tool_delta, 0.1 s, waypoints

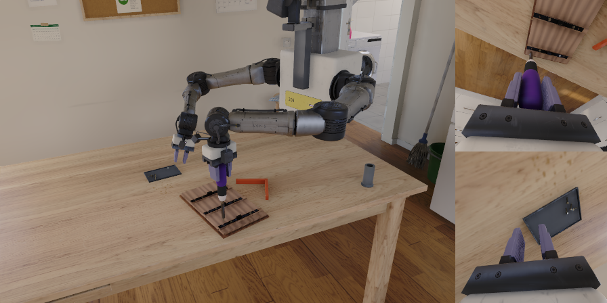R -240 692 1389, -27 95 -17, -94 -30 -17, 28. L -46 539 968, -1 100 0, 80 1 61, 34. Base. Camera 763, -2 43 90, 100 4 0

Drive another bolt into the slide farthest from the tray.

R480517510508477486500 L500500498499501500467 B500500500
